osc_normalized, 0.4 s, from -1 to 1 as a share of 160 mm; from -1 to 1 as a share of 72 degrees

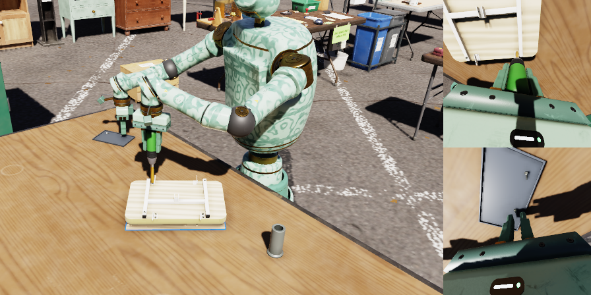R 521 -296 32, -1 -1 -100, -28 -96 1, 14. L 552 155 180, 1 -1 -100, 76 -65 1, 33. Base. Camera 963 1350 849, -43 -77 -47, -89 46 6

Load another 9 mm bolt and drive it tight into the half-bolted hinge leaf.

[0.000, 0.000, 0.000, 0.000, 0.000, 0.000, 0.74, -0.002, 0.000, -0.026, 0.000, 0.000, 0.000, 0.58, 0.000, 0.000, 0.000]
